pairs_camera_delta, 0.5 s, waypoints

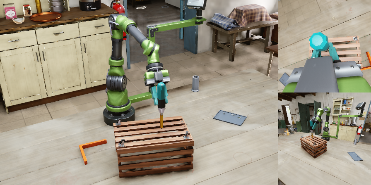R 87 36 1399, 17 97 -16, -97 14 -18, 29. Camera 981, -4 -89 -46

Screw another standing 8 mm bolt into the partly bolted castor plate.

position x=-90 y=+14 z=-41 rotation rx=-1.2 ry=-19.5 rz=-9.8 grip=-29
